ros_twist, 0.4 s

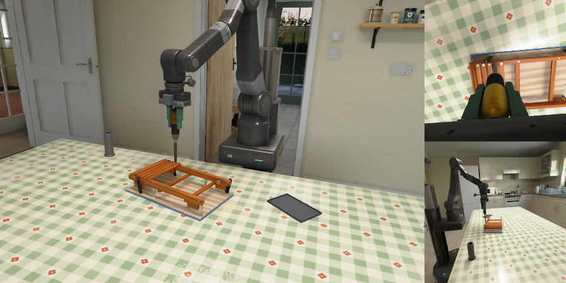R 429 -209 217, 0 0 -100, 23 97 0, 29. Base. Camera 1383 274 504, -90 -32 -31, -34 94 3

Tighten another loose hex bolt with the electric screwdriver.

twist: {linear: {x: -0.002, y: -0.001, z: -0.014}, angular: {x: 0.00, y: 0.00, z: 0.00}}
gripper: {position: 0.019}
cmd_vel: {linear: {x: 0.000, y: 0.000}, angular: {z: 0.000}}
